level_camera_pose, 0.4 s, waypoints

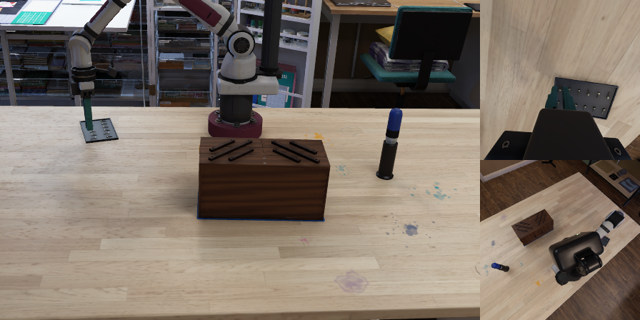R -412 759 1575, 4 99 -11, -36 12 92, 10. Camera 808, 2 48 88, 100 -4 0
R397690644504599489464512592010

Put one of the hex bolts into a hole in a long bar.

R402697645505599488464513593010
